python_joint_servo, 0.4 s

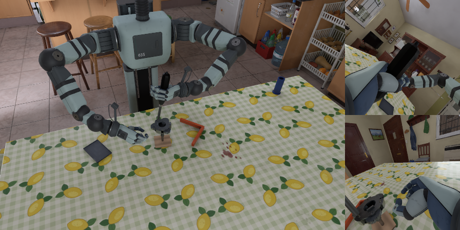R joints 110 45 23 95 -33 -21 -15, 521 -130 140, -24 85 -47, 96 27 0, 7, tips 14 25 91, 15 54 91, 5 36 62, -8 34 55. L joints 92 37 55 112 -41 -13 -8, 414 -63 283, -49 -86 15, -87 48 -10, 0, tips 12 -49 97, 18 -43 103, 4 -41 103, -11 -41 102. Torso joints 683. Base. Camera 1211 -264 882, -69 25 -68, 34 94 1
right.servo_j([1.927, 0.787, 0.406, 1.665, -0.575, -0.363, -0.263])
right.gripper.move(0.007)
right.move_thumb(0.014, 0.025, 0.091)
right.move_index(0.015, 0.054, 0.091)
right.move_middle(0.005, 0.036, 0.062)
right.move_ring(-0.008, 0.034, 0.055)
left.servo_j([1.613, 0.651, 0.954, 1.952, -0.710, -0.229, -0.134])
left.gripper.move(0.000)
left.move_thumb(0.012, -0.049, 0.097)
left.move_index(0.018, -0.043, 0.103)
left.move_middle(0.004, -0.041, 0.103)
left.move_ring(-0.011, -0.041, 0.102)
torso.move(0.683)
base.move(0.000, 0.000, 0.000)

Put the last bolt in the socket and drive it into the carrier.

right.servo_j([1.928, 0.787, 0.406, 1.666, -0.575, -0.363, -0.264])
right.gripper.move(0.008)
right.move_index(0.015, 0.053, 0.091)
right.move_middle(0.005, 0.037, 0.063)
left.servo_j([1.620, 0.661, 0.948, 1.960, -0.706, -0.233, -0.137])
left.move_thumb(0.025, -0.067, 0.084)
left.move_index(0.017, -0.027, 0.095)
left.move_middle(0.004, -0.037, 0.101)
left.move_ring(-0.010, -0.040, 0.101)
